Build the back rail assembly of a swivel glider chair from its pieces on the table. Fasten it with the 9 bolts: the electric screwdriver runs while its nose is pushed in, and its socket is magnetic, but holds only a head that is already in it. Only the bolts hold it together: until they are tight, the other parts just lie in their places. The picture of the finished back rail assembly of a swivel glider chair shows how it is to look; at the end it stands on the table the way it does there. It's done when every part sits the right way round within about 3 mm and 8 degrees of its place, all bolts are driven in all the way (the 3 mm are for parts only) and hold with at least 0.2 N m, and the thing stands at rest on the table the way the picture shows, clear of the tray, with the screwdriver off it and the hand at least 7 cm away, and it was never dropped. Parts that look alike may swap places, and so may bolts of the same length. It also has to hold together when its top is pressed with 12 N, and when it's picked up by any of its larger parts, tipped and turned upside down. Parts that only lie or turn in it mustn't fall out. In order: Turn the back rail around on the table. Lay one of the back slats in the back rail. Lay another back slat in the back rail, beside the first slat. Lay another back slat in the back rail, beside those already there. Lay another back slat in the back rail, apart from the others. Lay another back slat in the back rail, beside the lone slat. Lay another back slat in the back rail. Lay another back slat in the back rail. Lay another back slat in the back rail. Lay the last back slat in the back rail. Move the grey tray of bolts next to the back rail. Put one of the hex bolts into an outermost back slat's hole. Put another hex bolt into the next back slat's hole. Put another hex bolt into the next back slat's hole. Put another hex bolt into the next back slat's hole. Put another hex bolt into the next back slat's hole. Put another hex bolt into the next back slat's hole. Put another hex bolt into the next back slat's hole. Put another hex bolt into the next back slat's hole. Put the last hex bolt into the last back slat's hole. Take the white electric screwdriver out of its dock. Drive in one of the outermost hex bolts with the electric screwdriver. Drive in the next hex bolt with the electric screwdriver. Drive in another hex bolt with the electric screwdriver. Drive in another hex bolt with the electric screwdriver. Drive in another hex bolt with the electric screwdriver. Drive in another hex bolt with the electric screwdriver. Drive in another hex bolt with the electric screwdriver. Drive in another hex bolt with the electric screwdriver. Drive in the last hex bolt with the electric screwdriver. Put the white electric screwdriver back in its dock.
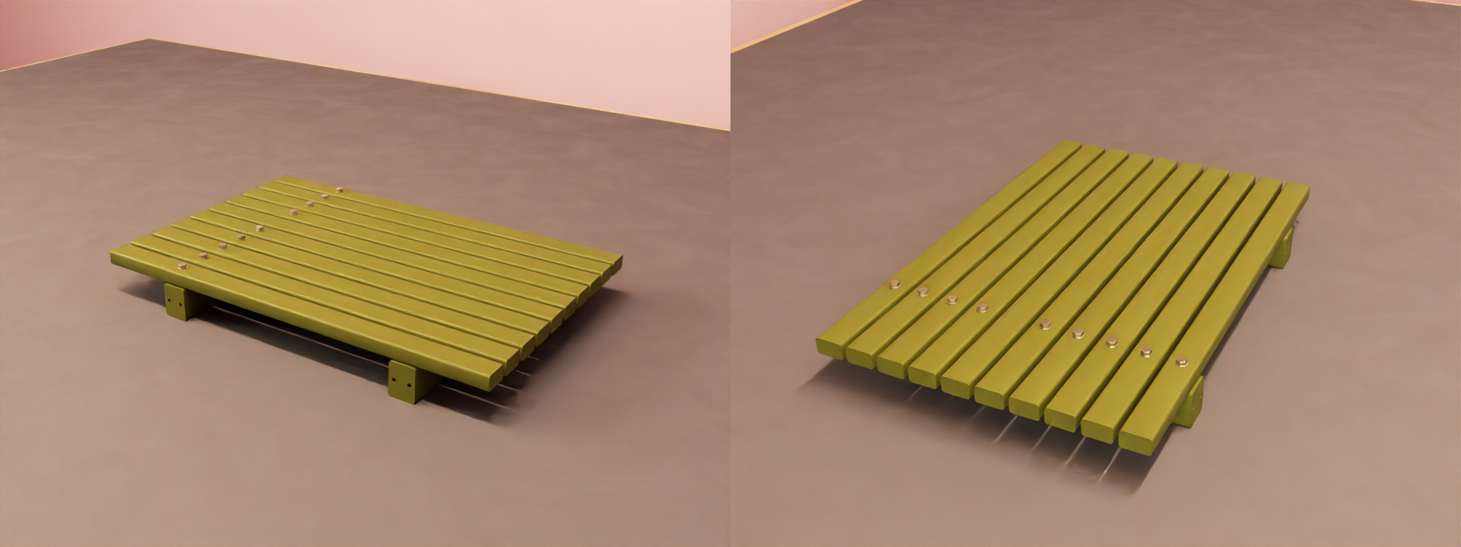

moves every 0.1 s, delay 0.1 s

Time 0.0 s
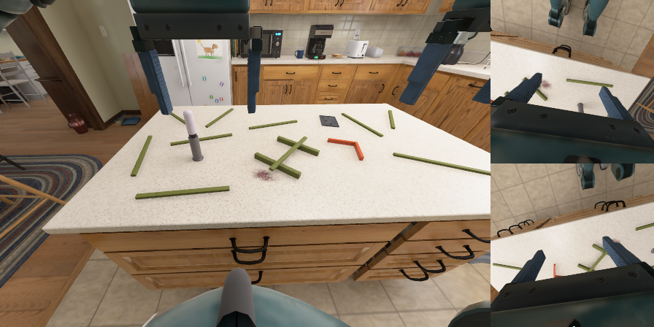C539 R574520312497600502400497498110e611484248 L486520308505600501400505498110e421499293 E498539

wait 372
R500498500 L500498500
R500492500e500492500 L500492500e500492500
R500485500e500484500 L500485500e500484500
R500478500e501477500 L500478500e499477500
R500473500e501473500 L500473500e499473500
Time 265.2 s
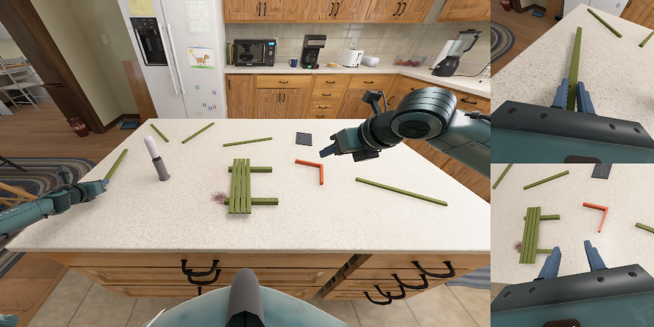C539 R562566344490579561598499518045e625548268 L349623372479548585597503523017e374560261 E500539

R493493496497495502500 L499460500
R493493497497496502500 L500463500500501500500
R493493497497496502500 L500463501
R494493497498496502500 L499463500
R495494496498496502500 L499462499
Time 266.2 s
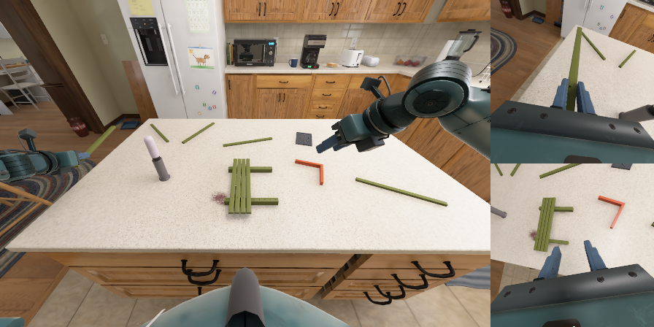C539 R556561341477582552595508530045e623547271 L348590372480548585598503522017e371529259 E500539

R498499499499498500500 L500486499
R498496499499498500500 L502479501
R498498498499499501500 L501486500500500500500
R497497498499498501500 L501482500501500501500e497503491
R495495497498496502500e499497502 L503469500502501501500e494507485
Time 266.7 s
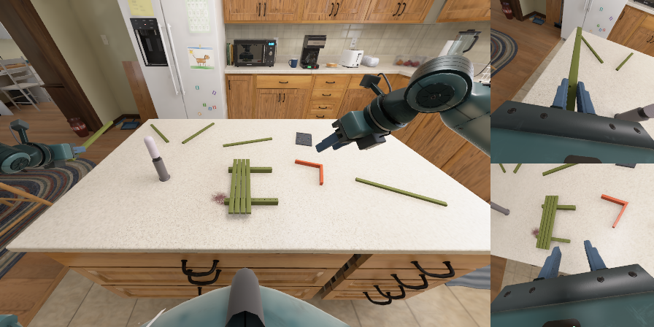C539 R555559340475583550594509532045e623546272 L349583372479548585597503522017e370528257 E500539

R494492495497495502500 L508462499505502503500e493511482
R492491494496495503500 L514465499509503505500
R493493495496496502500 L517477499511503507500
R494494497497497502500 L518485499511503507500
R495495497498497502500 L518492498511503507500
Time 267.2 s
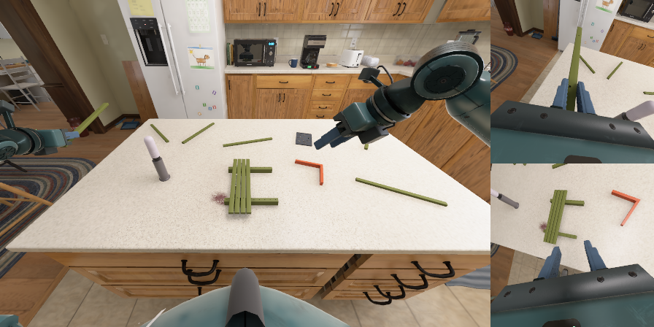C539 R552555338468585543591515539045e621545274 L354567372479537591598508520017e367532248 E500539

R496496497499497501500 L518494498511504507500
R497496497499497501500 L517495498510504507500
R497495498498497501500 L517495498510503507500
R496495498498498502500 L518495497510503507500
R496496498498498502500 L519496497511503507500
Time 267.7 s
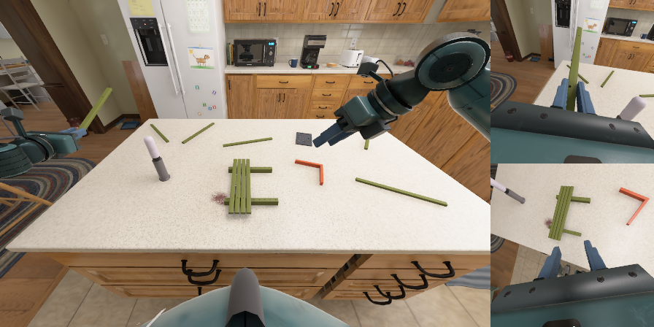C539 R549553336464585538588518543045e620545276 L363563371481516597597517516017e366538244 E500539

R496495497498497501500 L522494497513504508500
R494493496497495502500 L529492496516506511500
R493492495497495502500 L535490495519507513500
R493492495497495503500 L539490495521507514500
R493491495497495503500 L540490494521507514500
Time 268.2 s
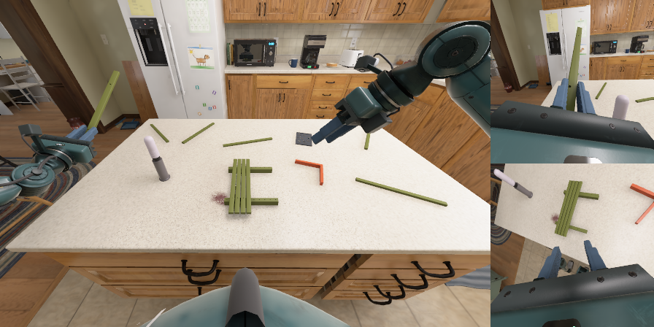C539 R546550334459585532585523548045e619544278 L376560369489487599594530514017e366541245 E500539

R493491495496495502500 L540491493520507514500
R492491495496495502500 L538491492520507514500
R492491495497495503500 L537491492521506514500
R493491495497495503500 L538492491521506513500
R493491495496494503500 L538493490520507513500e508507522
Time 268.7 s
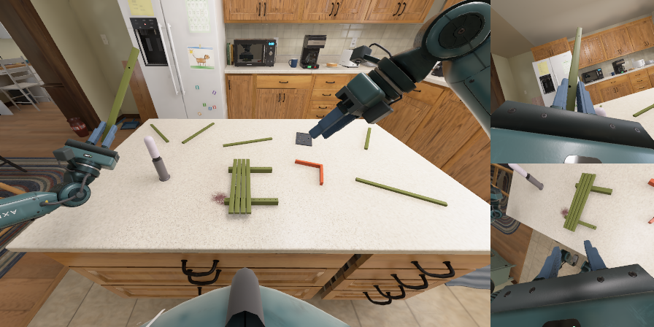C539 R542545332452585522578531554045e616543282 L396555366509451587586548518017e368546254 E500539

R492491495496494502500e495495506 L539493490520507514500
R493491494497495502500 L539492491521506514500
R493491494497495503500 L539494490520506513500
R493491494496495503500 L539495490520507513500
R493491495496495503500 L539494490520507514500
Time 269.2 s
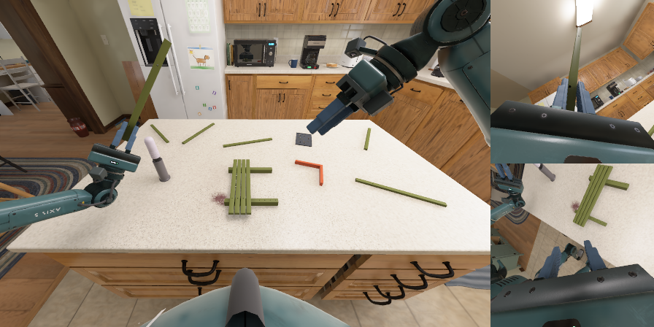C539 R538541329446583511571538559045e613542285 L417551361534428560575560529017e374550266 E500539

R493491495497495502500 L539495490521506514500
R493491495497495502500 L538495490521506513500
R492490495497495503500 L539495490520506513500
R492490494496495503500 L539496489520506513500
R493490494496495503500 L539497488520507513500
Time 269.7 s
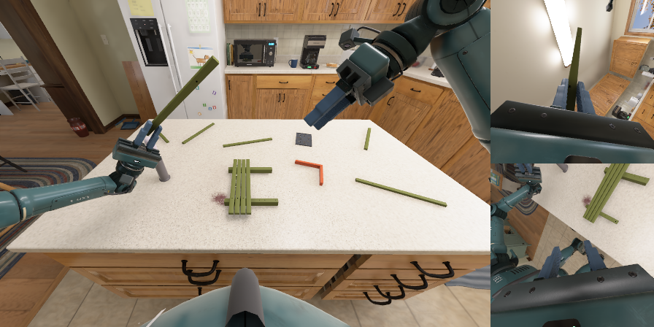C539 R534536326442581501563545563045e609541289 L438548356559423526563563545017e381552277 E500539

R493490495497495503500 L539498489520507514500
R493491495497494502500 L538498490520506514500e516490521
R493491495497495502500e493496506 L536499491519506513500
R494492496497496502500 L530499493517505511500
R496494496498497502500 L524499494513504508500
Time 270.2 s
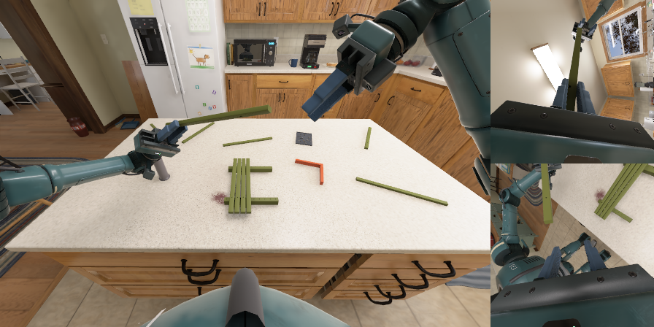C539 R530530323438578490555552566045e605538292 L459545351578438491554559560017e390548288 E500539

R497497497498497501500 L516501496509503506500
R497498498 L509501498505502504500
R498499499 L504500500
hold
R500500500500500501500 L500499500
